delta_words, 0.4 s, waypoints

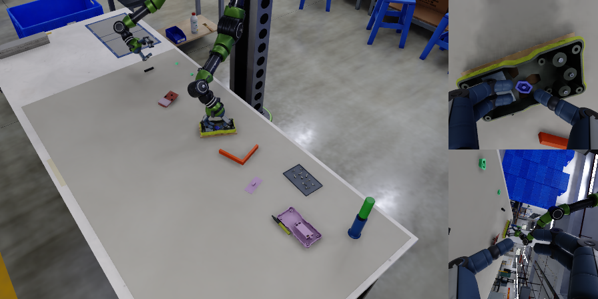R -408 1117 1825, 88 0 -48, 17 -94 30, 28, tips 0 -23 130, 12 23 131, -12 22 130. L -39 1215 1293, 5 100 -1, 96 -5 -27, 29, tips 0 24 130, 12 -23 131, -12 -22 131. Base. Camera 1995, 0 73 69, 100 0 0

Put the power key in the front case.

R right 0 tipaway 0 close 1t500500500i500500500m500500500 L down 8 near 1 open 1t500500500i500499500m500500500 B500500500
